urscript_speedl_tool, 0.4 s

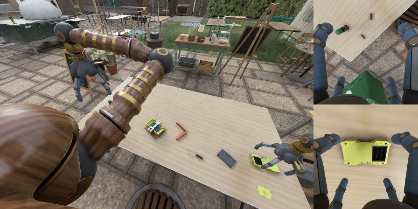R 795 800 236, 0 100 0, -47 0 88, 165, tips 0 -92 179, 92 0 179, 0 92 179, -92 0 179. L -382 397 528, 0 100 0, 92 0 -38, 195, tips 0 110 179, 110 0 179, 0 -110 179, -110 0 179. Base. Head 23 46. Camera 1640, 0 72 70, 100 0 0

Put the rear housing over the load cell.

speedl(in_tool([0.006, -0.007, 0.061, 0.00, 0.00, 0.00]), a=5) # right
rq_move(40) # right
set_thumb([0.000, 0.000, 0.000]) # right
set_index([0.000, 0.000, 0.000]) # right
set_middle([0.000, 0.000, 0.000]) # right
set_ring([0.000, 0.000, 0.000]) # right
speedl(in_tool([0.000, 0.000, 0.000, 0.00, 0.00, 0.00]), a=5) # left
rq_move(0) # left
set_thumb([0.000, 0.000, 0.000]) # left
set_index([0.000, 0.000, 0.000]) # left
set_middle([0.000, 0.000, 0.000]) # left
set_ring([0.000, 0.000, 0.000]) # left
set_base([0.000, 0.000, 0.000])
set_head([0.00, 0.00])
